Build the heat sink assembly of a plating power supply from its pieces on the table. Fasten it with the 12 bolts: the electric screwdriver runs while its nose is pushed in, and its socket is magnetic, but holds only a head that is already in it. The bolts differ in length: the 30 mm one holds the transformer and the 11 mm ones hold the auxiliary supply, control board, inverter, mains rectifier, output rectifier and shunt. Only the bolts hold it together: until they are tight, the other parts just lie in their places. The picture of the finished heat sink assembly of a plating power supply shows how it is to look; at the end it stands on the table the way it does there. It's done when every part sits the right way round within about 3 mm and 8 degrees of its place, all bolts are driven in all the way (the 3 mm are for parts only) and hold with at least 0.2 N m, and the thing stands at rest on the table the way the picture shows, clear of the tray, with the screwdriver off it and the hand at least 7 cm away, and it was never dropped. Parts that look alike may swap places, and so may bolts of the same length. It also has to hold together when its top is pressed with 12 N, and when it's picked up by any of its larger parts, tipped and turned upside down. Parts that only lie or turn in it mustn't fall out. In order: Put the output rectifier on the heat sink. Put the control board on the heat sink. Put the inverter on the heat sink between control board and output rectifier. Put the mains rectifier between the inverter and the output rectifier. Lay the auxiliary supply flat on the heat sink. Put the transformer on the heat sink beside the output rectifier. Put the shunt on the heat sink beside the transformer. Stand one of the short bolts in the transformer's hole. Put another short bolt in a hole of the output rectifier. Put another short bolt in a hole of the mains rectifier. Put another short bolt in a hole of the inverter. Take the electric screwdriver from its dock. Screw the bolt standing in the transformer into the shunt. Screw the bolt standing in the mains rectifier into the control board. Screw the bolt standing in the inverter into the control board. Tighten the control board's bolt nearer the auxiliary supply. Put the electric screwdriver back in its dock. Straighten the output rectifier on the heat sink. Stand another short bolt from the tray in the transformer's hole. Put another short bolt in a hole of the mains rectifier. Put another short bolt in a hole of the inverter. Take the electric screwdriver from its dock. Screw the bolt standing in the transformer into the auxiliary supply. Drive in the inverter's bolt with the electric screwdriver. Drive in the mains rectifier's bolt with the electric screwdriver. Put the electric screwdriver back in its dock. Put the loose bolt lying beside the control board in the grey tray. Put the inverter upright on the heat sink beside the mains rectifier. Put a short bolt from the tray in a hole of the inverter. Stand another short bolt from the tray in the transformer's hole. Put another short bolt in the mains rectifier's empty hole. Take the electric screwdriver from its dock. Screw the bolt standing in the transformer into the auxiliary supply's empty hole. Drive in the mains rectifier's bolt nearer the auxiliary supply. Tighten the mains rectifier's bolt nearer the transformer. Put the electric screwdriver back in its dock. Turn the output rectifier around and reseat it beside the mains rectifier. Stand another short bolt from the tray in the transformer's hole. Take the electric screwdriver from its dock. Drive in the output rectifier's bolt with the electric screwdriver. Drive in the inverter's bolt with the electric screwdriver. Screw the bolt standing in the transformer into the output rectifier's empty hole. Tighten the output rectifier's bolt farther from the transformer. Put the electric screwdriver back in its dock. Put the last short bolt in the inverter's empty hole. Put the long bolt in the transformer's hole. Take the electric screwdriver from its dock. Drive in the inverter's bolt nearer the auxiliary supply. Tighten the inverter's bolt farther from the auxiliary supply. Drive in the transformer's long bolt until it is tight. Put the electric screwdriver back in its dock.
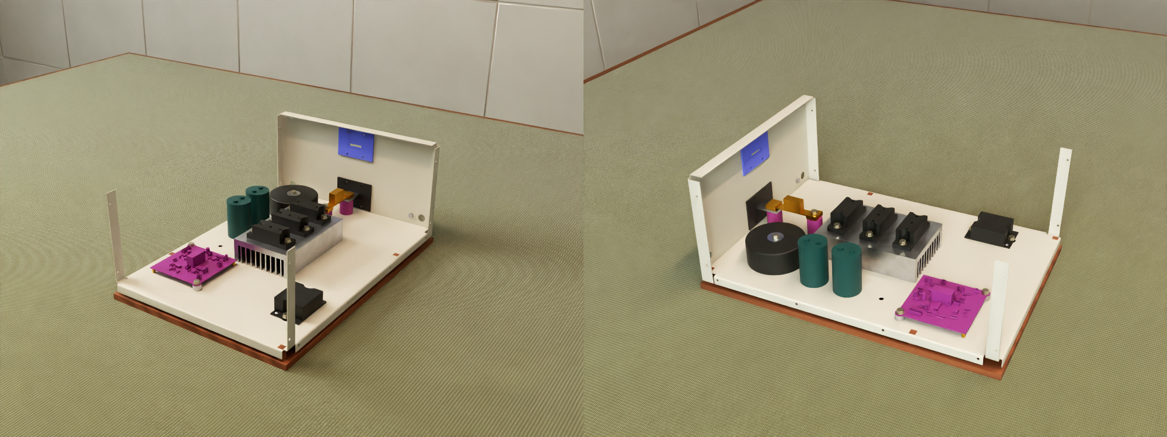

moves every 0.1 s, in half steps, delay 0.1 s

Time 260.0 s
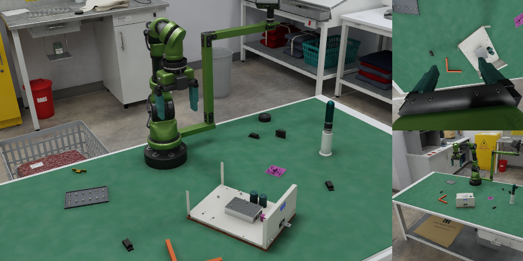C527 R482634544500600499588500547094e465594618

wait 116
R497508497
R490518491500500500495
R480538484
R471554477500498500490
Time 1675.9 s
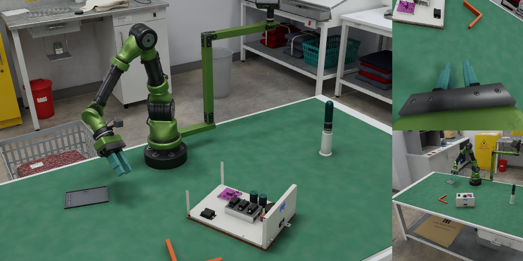C527 R434694560548568445453467418024e453596611

R429512522498530480500
R428514524496530478500e442536449
R427518528496532478500e436548443
R424522529496532480500e433558444
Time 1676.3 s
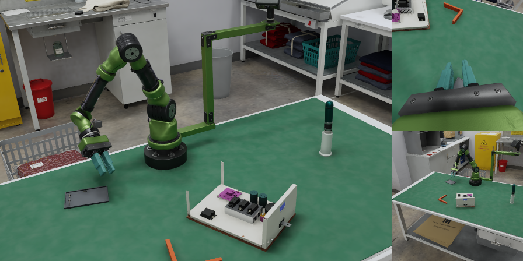C527 R418696565545559433431475432024e441602600

R421526526496530480500e429568445
R418530521496530480500e428578449
R416536515496532480500e431590450
R418540509496532480500e440608442
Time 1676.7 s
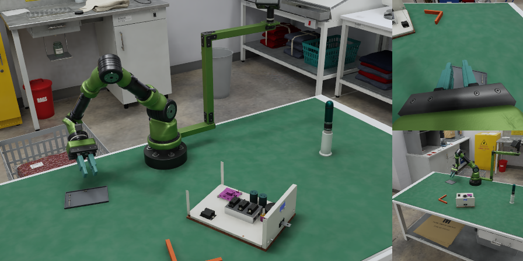C527 R401702571537551422415485450024e426616588

R422542504498528480500e451622441
R431542500497524482500e465620450
R452542498497518489500e477598466
R473538498497512495500e488570478
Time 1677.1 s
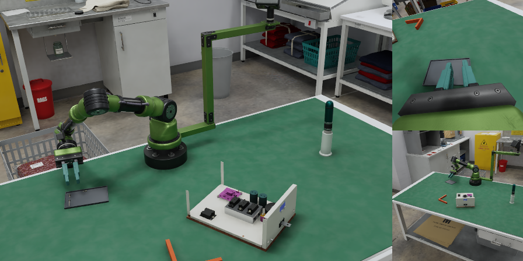C527 R385710572527544414405497469024e415641577

R490526497499506498500
R499516498
hold
hold
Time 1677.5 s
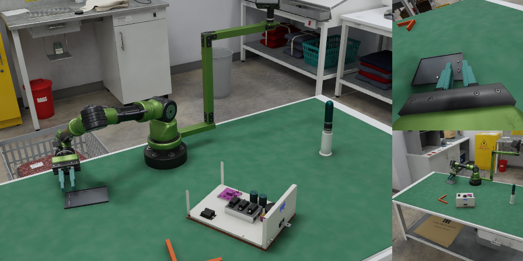C527 R381716572523542413403500474024e413651575

hold
hold
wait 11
R500502500502500501495
hold
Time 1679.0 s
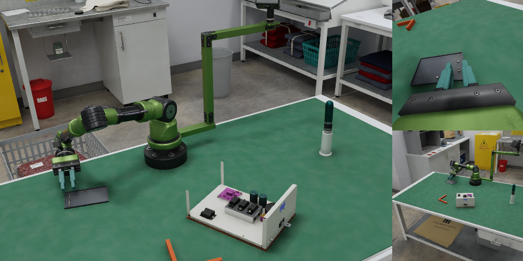C527 R381717572523543413403500474024e413651575

R500500500500500500500
hold
R500500500500500500495
hold
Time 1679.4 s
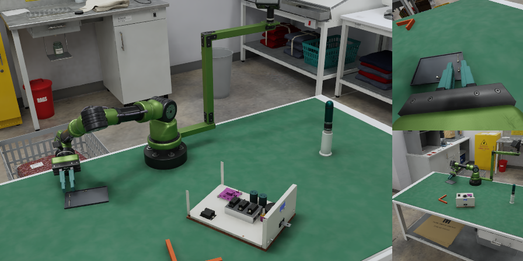C527 R381717572523543413403500474014e413651574

R500500500500500500495
hold
R501502498499500502500
R501508496498498506500
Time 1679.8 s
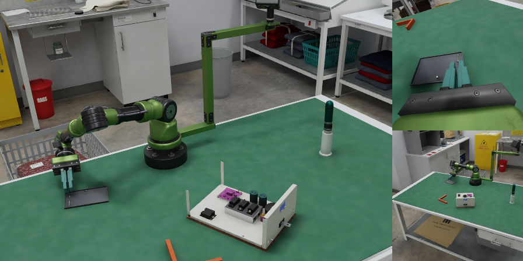C527 R381717572523543413403499474008e413651574

R503512497498496508500
R504512495497496510500
R504510495498496508500
hold
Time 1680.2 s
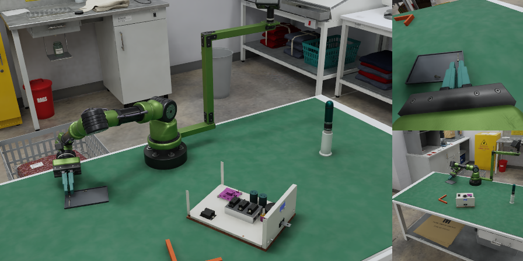C527 R382719571523543413404493472008e413653574

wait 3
R500500500500500500497
hold
hold
R500500500500500500508
hold
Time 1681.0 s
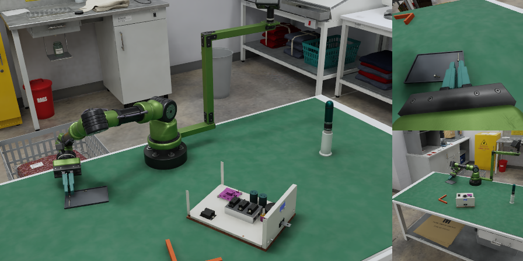C527 R382719571523543412405492471006e413653574

R500502500501500498497
hold
hold
R500500500499500502508
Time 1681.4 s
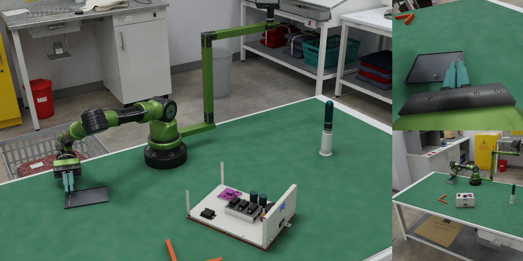C527 R382719571523543413404493471006e413653574

hold
R500500500500500500508
hold
hold
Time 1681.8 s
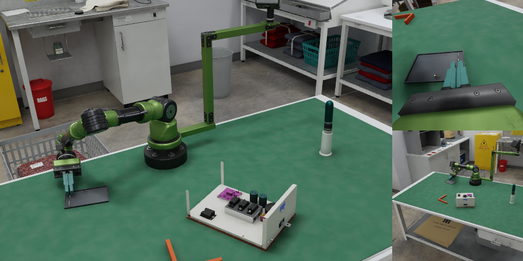C527 R382719571523543413405493471005e413653574

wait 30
R500500500500500500506
R500496500
R500490500e501484504
R500482500
R500476500
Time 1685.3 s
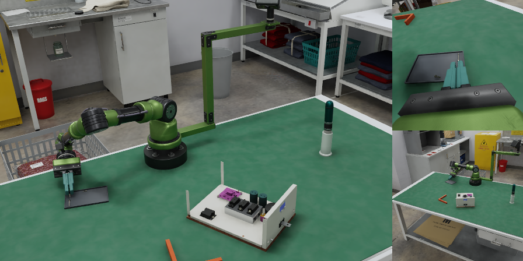C527 R382718571523543413405493471005e413652574

R504466499502498499500
R509454498503494497500
R518436497506490495500e523430515
R524420497506488495500
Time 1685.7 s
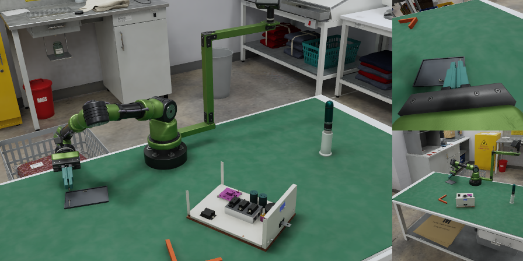C527 R383711571525544414405494470005e415645575

R531420495507484496500
R538432491509478497500
R550450488508472500500e546440514
R558468488509468505500
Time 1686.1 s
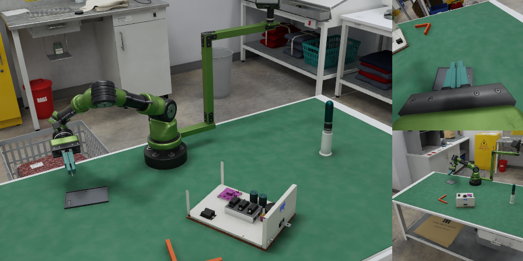C527 R389695570536548420409499458005e424629578

R562478487511466505500e552456509
R565482486511466505500
R561486485510464507500
R553490485510464509500
